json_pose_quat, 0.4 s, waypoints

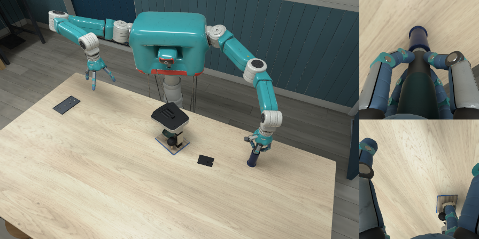R 329 -332 302, 0 -1 -100, 0 100 -1, 126, tips 0 -72 123, 96 0 109, 0 72 123, -96 0 109. L 584 490 139, -2 -3 -100, -34 -94 3, 23, tips 0 17 123, 17 0 123, 0 -19 123, -19 0 122. Base. Camera 1287 197 1079, -67 -8 -74, -10 99 -1
{"right": {"position": [0.329, -0.332, 0.302], "rotation": [0.000, 0.000, -1.000, 0.003], "gripper": 0.126, "thumb": [0.000, -0.072, 0.123], "index": [0.096, 0.000, 0.109], "middle": [0.000, 0.072, 0.123], "ring": [-0.096, 0.000, 0.109]}, "left": {"position": [0.584, 0.490, 0.139], "rotation": [0.016, 0.985, -0.174, -0.005], "gripper": 0.023, "thumb": [0.000, 0.017, 0.123], "index": [0.017, 0.000, 0.123], "middle": [0.000, -0.019, 0.123], "ring": [-0.019, 0.000, 0.122]}, "base": [0.000, 0.000, 0.000]}

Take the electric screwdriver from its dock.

{"right": {"position": [0.312, -0.374, 0.266], "rotation": [0.001, -0.005, -1.000, 0.004], "gripper": 0.099, "thumb": [0.000, -0.055, 0.123], "index": [0.096, 0.000, 0.108], "middle": [0.000, 0.054, 0.123]}, "left": {"position": [0.584, 0.489, 0.161], "rotation": [0.016, 0.985, -0.175, -0.005], "gripper": 0.008, "thumb": [0.000, -0.007, 0.108], "index": [-0.016, 0.001, 0.099], "middle": [0.001, 0.013, 0.100], "ring": [0.013, 0.001, 0.099]}}
